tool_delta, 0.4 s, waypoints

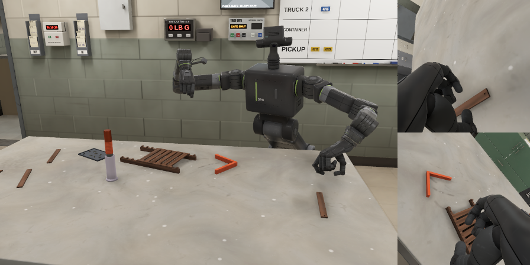R -44 364 1669, 0 100 0, 17 0 -99, 18, tips 17 24 106, 17 70 107, 7 44 74, -10 40 66, -21 40 59. L 469 543 1133, -4 97 -25, 99 1 -13, 18, tips 17 -24 106, 17 -70 107, 6 -44 74, -10 -40 66, -21 -39 59. Base. Camera 618, 0 31 95, 100 1 0

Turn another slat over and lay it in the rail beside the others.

R498499501500500500499t500500500i500499500m500500500r500500499l500500499 L500499499500500500501i500500500m500500500r500500500l499500500 B499561436
